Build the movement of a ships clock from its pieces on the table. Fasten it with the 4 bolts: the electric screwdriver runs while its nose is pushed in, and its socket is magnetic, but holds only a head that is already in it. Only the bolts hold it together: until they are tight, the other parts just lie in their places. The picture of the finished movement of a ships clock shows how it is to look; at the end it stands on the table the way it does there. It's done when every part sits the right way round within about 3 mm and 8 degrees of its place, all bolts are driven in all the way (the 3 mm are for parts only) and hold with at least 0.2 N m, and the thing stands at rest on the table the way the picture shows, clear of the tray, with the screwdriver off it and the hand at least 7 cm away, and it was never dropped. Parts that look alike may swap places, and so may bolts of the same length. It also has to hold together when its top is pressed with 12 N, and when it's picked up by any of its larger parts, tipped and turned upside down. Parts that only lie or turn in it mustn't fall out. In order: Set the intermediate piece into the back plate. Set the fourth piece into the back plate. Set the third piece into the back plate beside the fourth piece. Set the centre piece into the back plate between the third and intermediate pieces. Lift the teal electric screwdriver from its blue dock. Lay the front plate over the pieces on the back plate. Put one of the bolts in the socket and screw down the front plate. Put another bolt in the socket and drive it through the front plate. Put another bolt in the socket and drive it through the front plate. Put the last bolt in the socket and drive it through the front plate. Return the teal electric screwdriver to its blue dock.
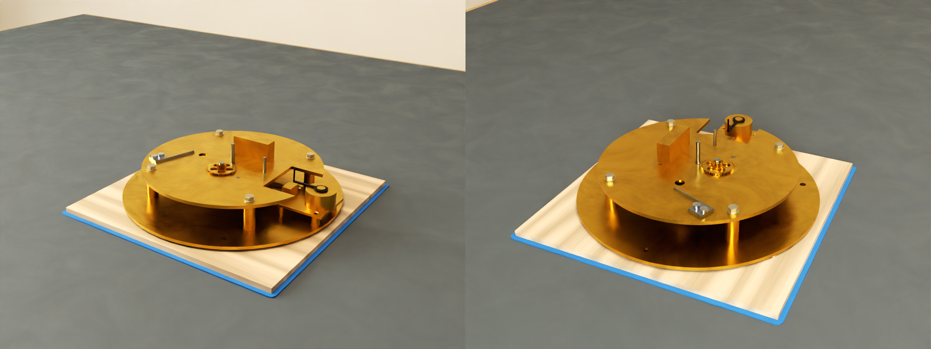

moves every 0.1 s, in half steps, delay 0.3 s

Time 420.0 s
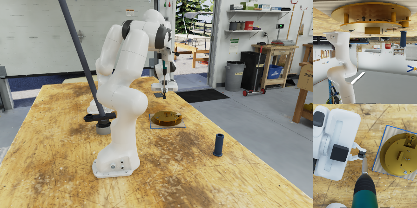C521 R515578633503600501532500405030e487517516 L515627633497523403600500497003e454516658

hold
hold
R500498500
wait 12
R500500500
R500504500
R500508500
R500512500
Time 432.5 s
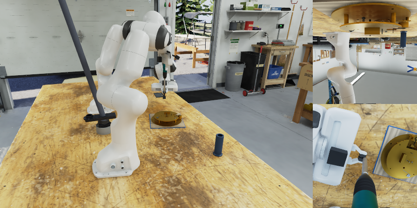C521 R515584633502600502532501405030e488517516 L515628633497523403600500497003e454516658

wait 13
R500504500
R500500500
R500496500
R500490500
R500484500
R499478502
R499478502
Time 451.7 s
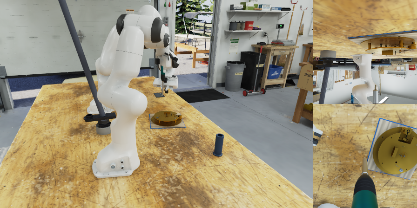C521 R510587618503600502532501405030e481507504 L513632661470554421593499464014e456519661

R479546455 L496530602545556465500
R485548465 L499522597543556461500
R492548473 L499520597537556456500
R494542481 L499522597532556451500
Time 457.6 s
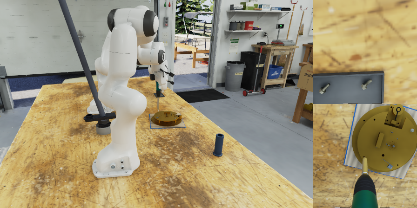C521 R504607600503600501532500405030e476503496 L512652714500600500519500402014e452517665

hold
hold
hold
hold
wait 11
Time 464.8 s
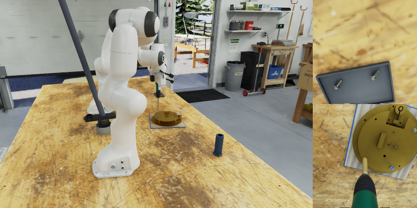C521 R503610601503600501532500405030e477504498 L510648720500600500491500400011e447515668

R499516497 L491524518500520500500
R501516498 L496522507500508500500
R499516497 L498516504
R497516496 L500508500
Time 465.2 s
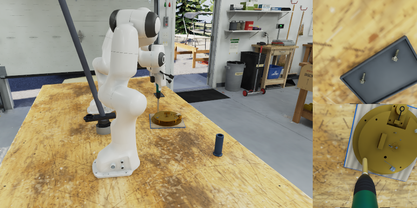C521 R504611601503600502532501405030e477504498 L507650727500600500459500409011e447518674

R497518496
R498518495
hold
hold
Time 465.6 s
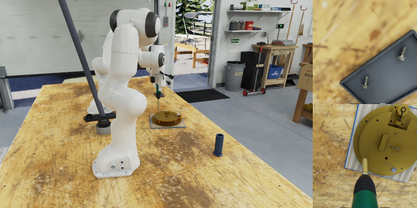C521 R504611601503600502532501405030e477505499 L507653728500600500458500409011e448519675

hold
hold
hold
hold
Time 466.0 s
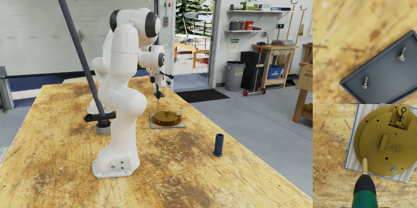C521 R504611601503600503532501405030e477505499 L507653728500600500458500409011e448519675

hold
hold
hold
hold
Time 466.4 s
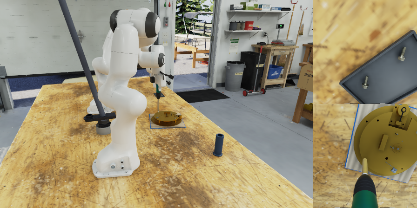C521 R504612601503600503532501405030e477505499 L507653728500600500458500409011e448519675

hold
hold
R498518495
R498516495
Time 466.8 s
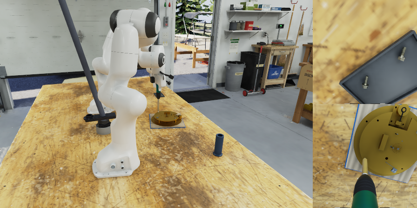C521 R504612601503600503532501405030e478505499 L507653728500600500458500409011e448519675

hold
hold
R498516495
hold
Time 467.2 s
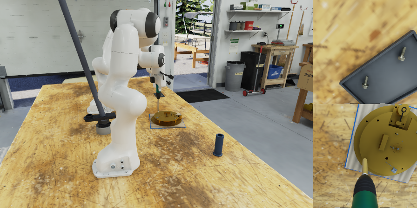C521 R504612601503600502532501405030e477505499 L507653728500600500458500409011e448519675

hold
hold
hold
hold
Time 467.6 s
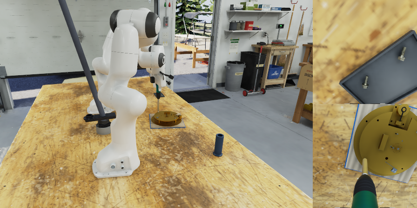C521 R504612601503600502532501405030e477505499 L507653728500600500458500409011e448519675

hold
hold
hold
hold
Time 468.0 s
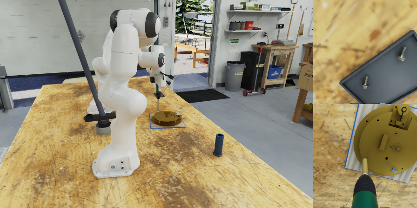C521 R504612601503600503532501405030e477505499 L507653728500600500458500409011e448519675

hold
hold
hold
hold
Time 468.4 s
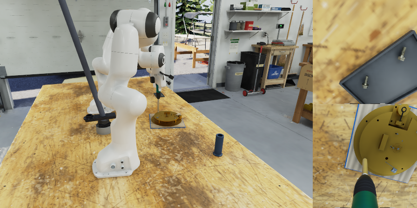C521 R504612601503600502532501405030e478505499 L507653728500600500458500409011e448519675

hold
hold
hold
hold
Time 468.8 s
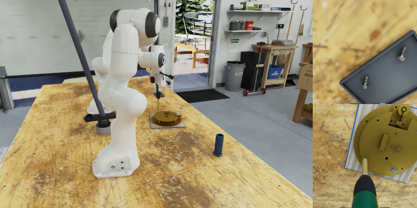C521 R504612601503600503532501405030e477505499 L507653728500600500458500409011e448519675

hold
hold
hold
hold
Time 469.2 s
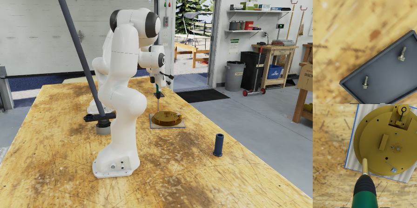C521 R504612601503600503532501405030e478505499 L507653728500600500458500409011e448519675

hold
hold
hold
hold
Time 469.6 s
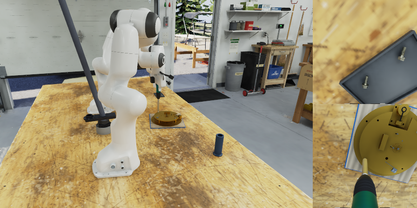C521 R504612601503600503532501405030e477505499 L507653728500600500458500409011e448519675

hold
hold
hold
hold
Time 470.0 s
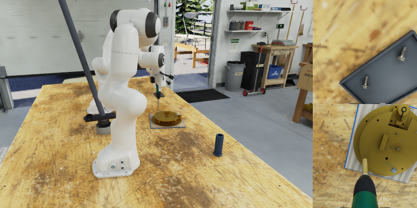C521 R504612601503600502532501405030e478505499 L507653728500600500458500409011e448519675

hold
hold
hold
hold
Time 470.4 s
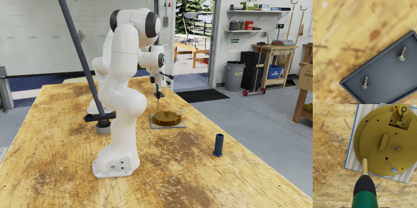C521 R504612601503600503532501405030e478505499 L507653728500600500458500409011e448519675

hold
hold
hold
hold
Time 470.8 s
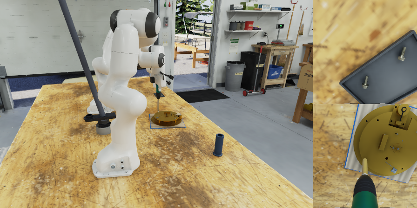C521 R504612601503600502532501405030e478505499 L507653728500600500458500409011e448519675

hold
hold
hold
hold
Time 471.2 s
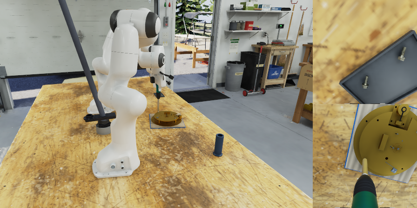C521 R504612601503600503532501405030e478505499 L507653728500600500458500409011e448519675

hold
hold
hold
hold
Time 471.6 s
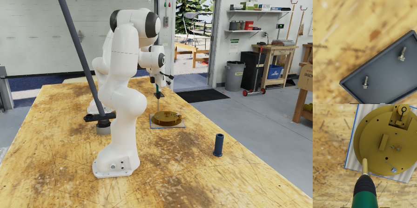C521 R504612601503600503532501405030e478505499 L507653728500600500458500409011e448519675

hold
hold
hold
hold
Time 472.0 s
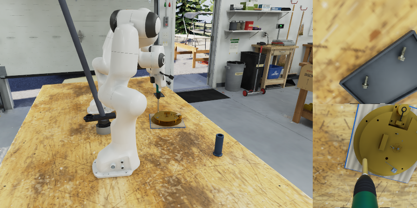C521 R504612601503600502532501405030e478505499 L507653728500600500458500409011e448519675

hold
hold
hold
hold
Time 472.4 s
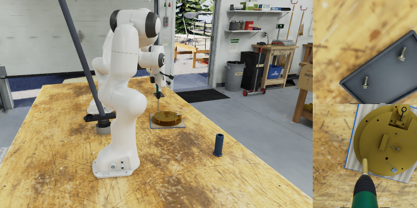C521 R504612601503600502532501405030e478505499 L507653728500600500458500409011e448519675

hold
hold
hold
hold
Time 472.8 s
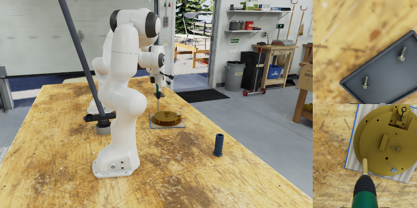C521 R504612601503600503532501405030e478505499 L507653728500600500458500409011e448519675

hold
hold
hold
hold
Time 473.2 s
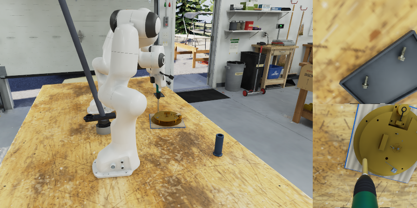C521 R504612601503600502532501405030e478505499 L507653728500600500458500409011e448519675

hold
hold
hold
hold
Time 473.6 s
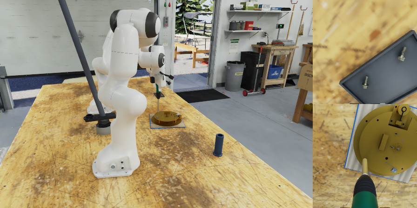C521 R504612601503600502532501405030e478505499 L507653728500600500458500409011e448519675

hold
hold
hold
hold
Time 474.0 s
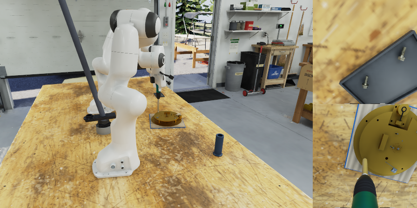C521 R504612601503600502532501405030e478505499 L507653728500600500458500409011e448519675

hold
hold
hold
hold
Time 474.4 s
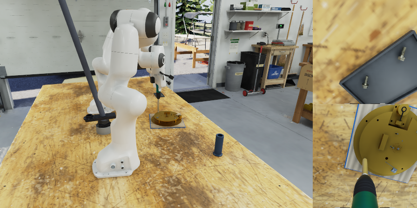C521 R504612601503600502532501405030e478505499 L507653728500600500458500409011e448519675

hold
L500502500500500500505
L500508500
L501514498500498500500
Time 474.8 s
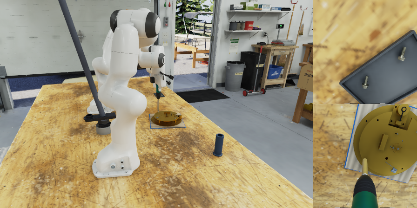C521 R504612601503600502532501405029e478505499 L507653728500600500458500409011e448519675

R498512495 L501522498500496500500
R498508495 L501524498500496500497
R498504495 L498522499500496500500
R498498495 L501518498
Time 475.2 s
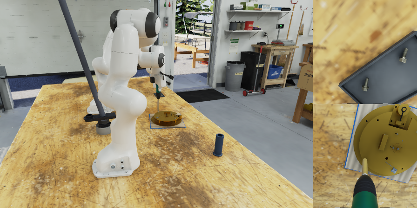C521 R504612601503600502532501405030e477505499 L507655728500600500459500409016e449520675

R499492497 L501514498500498500500
R499488497 L501508498
R499482497 L500504500
R501480498 L500504500e506504497
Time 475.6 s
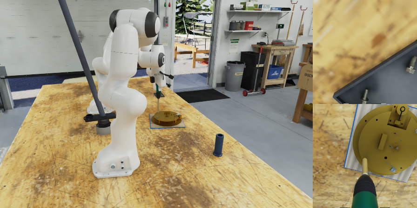C521 R503611601503600502532501405030e477504498 L507660728500600500461500408013e451523677

R501484498 L502506501
R500490500 L502506501
L500504500
L500504500
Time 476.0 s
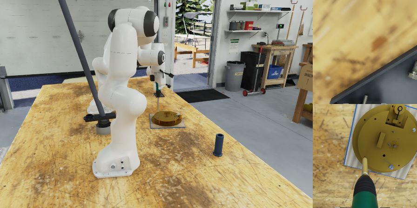C521 R503608600503600501532500405030e476503496 L507661728500600500461500408013e452524677

hold
L500504500
hold
L501500498500500500487
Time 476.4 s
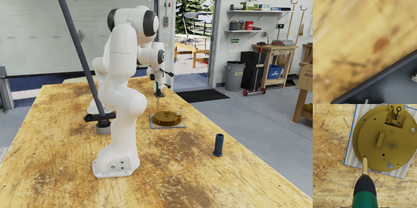C521 R503607600503600501532500405030e475503496 L507662728500600500461500408013e453524677

hold
hold
hold
hold
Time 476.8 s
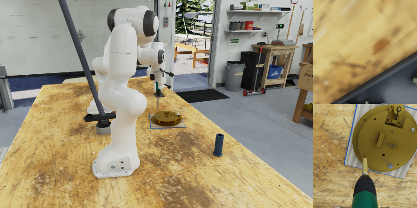C521 R503607600503600501532500405030e475503496 L507662727500600500461500408011e453524677

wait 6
L498496499
L498492499
L496490498
L493492496
L489492492
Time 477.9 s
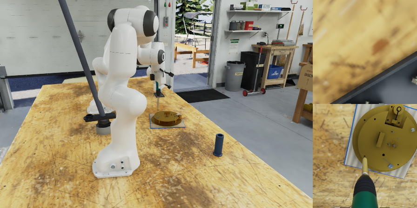C521 R503607600503600501532500405030e475503496 L507662727500600500461500408008e452524677

L485496490
L487500491
L490506493
L495508497
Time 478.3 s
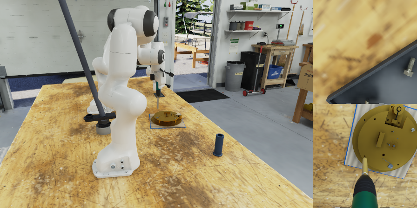C521 R503607600503600501532500405030e475503496 L505660726500600500461500408008e451522675

L496508498
L498506499
L500504500
L500504500
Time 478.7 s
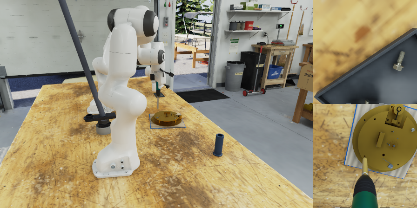C521 R503607600503600501532500405030e475503496 L503661725500600500461500408008e451522676

hold
hold
L500500500500500500514
hold
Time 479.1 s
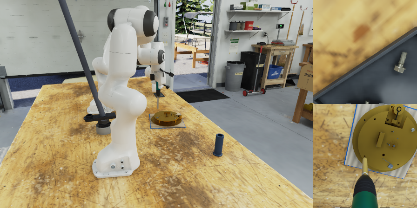C521 R503607600503600501532500405030e475503496 L503662725500600500461500408008e451522676

hold
L500500500500500500496
L500500500500500500491
hold
hold
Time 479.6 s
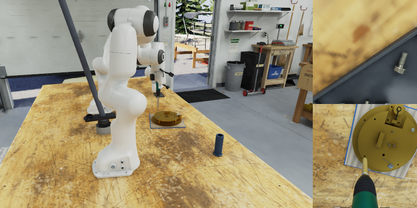C521 R503607600503600501532500405030e475503496 L503662725500600500461500408022e451522676

hold
hold
hold
hold
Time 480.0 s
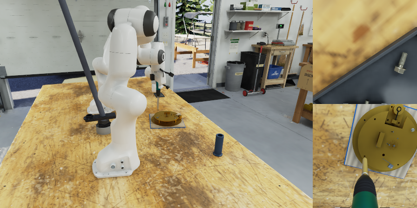C521 R503607600503600501532500405030e475503496 L503662725500600500461500408013e451522676

L500498500
L500494500
L500488500
L500482500
L502476501
L502472501
L500472500
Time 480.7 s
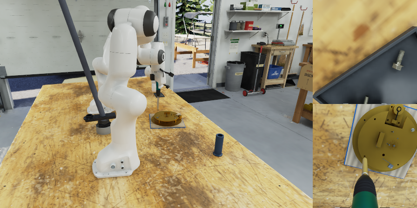C521 R503607600503600501532500405030e475503496 L503660725500600500461500408013e450521675

L498476499
L498482499
L499486502
hold
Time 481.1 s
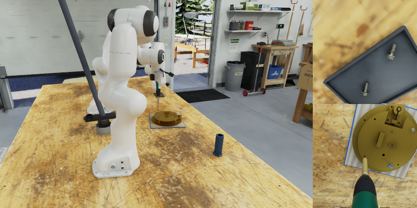C521 R503607600503600501532500405030e475503496 L503654725500600500461500408013e447518673

hold
hold
hold
hold
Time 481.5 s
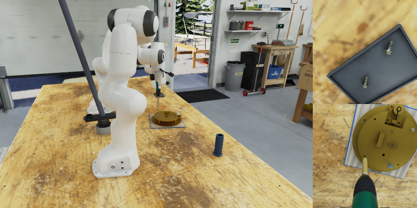C521 R503607600503600501532500405030e476503496 L503652725500600500461500408013e446517672

hold
hold
hold
hold
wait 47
